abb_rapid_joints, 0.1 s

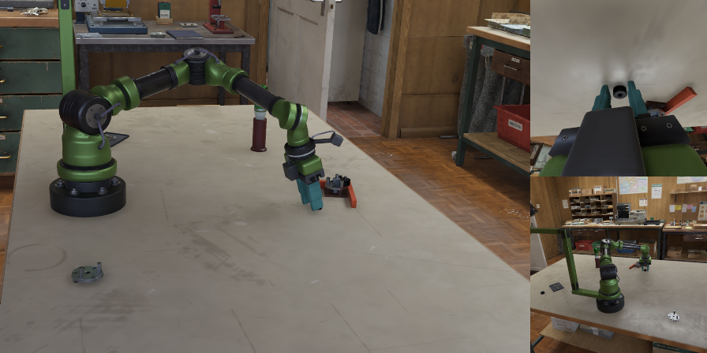R joints -31 75 -78 96 68 86 78, 503 -116 21, 29 5 -96, -17 98 0, 33. Camera -49 -1558 633, 27 90 -34, 96 -27 5
MoveAbsJ [-30.5,75.2,-78.3,95.6,67.7,86.3,78.3], vmax, fine, tool0;
g_MoveTo 33.1;

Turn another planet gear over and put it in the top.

MoveAbsJ [-30.4,73.5,-78.8,95.2,65.2,87.0,76.7], vmax, fine, tool0;
